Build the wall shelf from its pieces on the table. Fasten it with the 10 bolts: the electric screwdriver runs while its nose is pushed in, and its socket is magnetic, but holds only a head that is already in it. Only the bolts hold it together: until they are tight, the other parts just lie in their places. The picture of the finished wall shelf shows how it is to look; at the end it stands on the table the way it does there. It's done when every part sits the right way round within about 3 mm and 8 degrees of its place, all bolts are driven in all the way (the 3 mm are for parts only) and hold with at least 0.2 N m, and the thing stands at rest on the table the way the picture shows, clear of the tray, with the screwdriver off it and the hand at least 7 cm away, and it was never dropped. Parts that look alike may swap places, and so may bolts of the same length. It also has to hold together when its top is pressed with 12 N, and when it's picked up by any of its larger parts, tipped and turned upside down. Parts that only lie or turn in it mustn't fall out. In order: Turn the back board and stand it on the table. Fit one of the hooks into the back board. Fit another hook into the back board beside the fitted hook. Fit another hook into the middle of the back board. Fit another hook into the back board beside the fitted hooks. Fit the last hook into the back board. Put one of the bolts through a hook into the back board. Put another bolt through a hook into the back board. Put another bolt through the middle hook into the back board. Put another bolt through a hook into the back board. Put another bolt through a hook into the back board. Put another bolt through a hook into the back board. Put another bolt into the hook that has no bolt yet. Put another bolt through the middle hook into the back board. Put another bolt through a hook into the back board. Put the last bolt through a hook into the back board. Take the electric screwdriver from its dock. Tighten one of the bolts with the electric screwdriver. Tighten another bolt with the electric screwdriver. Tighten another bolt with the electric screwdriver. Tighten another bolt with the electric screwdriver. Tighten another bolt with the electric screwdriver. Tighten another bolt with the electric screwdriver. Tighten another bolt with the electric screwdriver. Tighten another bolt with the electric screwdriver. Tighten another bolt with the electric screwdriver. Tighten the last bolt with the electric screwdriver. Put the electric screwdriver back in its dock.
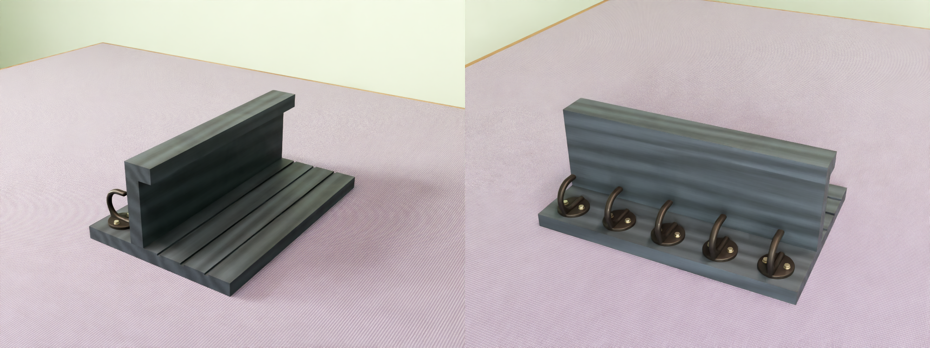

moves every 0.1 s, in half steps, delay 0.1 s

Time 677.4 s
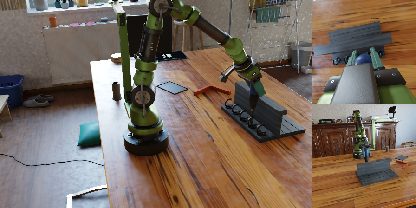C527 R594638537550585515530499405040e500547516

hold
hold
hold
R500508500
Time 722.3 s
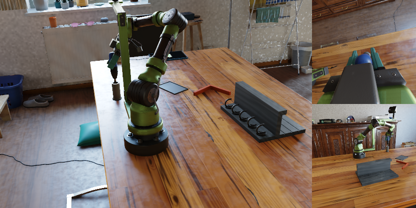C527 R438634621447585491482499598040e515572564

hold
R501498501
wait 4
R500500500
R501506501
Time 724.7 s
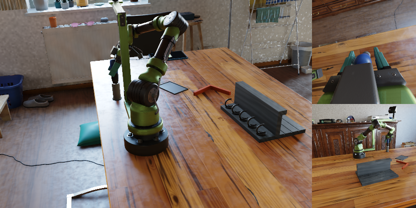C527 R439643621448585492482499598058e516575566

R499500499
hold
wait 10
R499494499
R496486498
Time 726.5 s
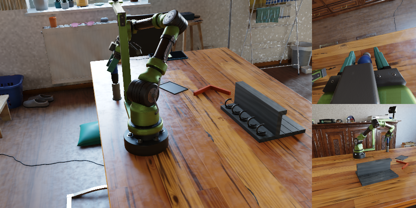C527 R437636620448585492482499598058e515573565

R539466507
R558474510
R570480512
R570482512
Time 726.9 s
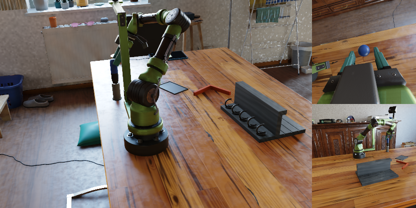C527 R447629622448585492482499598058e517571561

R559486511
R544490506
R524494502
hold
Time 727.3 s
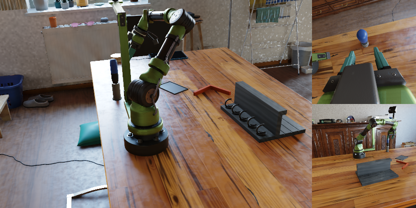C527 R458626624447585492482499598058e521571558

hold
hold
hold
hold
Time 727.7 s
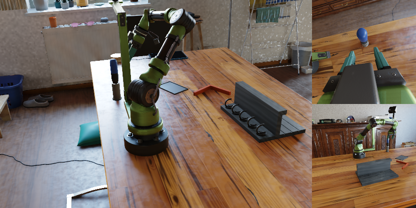C527 R459626624448585492482499598058e522571558

hold
hold
hold
hold
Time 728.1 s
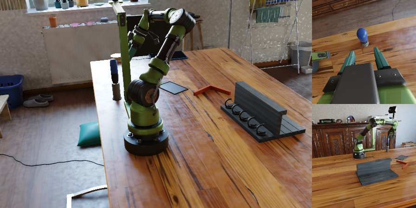C527 R459626624448585492482499598058e522571558

done
